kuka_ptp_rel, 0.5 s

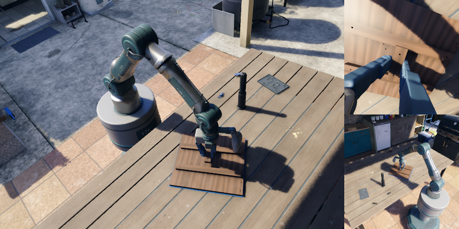R joints -4 36 97 0 46 61, 607 37 814, 0 0 -100, 84 54 1, 24. Torso joints 58. Base. Camera 1044 -436 1770, -57 40 -72, 69 71 -15

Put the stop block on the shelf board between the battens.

PTP_REL {A1 0.73, A2 -1.02, A3 1.98, A4 -0.11, A5 -0.86, A6 -0.64}
GRIP(0.0)
